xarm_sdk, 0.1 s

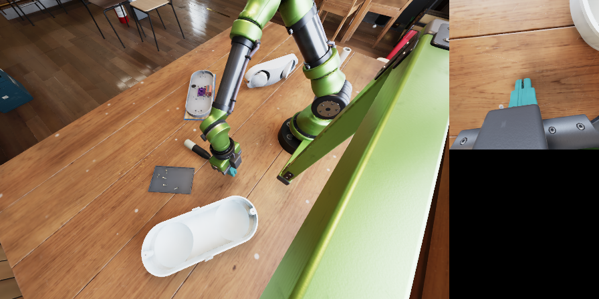R 118 296 26, -26 -3 -96, -9 100 0, 2. Camera 21 451 527, 30 -36 -88, -77 -64 0
arm.set_servo_cartesian([118.4, 295.7, 26.5, -179.8, -15.4, -174.9])
arm.set_gripper_position(15)

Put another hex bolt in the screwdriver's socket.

arm.set_servo_cartesian([120.8, 300.1, 26.4, -179.7, -16.8, -174.9])
arm.set_gripper_position(0)
